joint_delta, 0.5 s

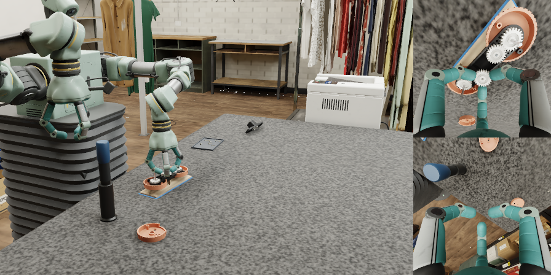R joints 131 63 -115 92 -117 127 -118, 450 -437 270, 0 0 -100, 17 -99 0, 25, tips 0 -21 133, 18 10 133, -18 10 132. L joints 93 2 -103 86 -118 91 122, 489 -73 47, 7 -2 -100, 43 90 2, 27, tips 0 23 132, 18 -10 132, -18 -10 132. Torso joints 266. Base. Camera 1103 -1154 555, -38 88 -30, 92 40 0

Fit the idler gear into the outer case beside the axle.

Rt500500500i500500500m500500500 L507502503504504505499485t500496499i494502497m505503497
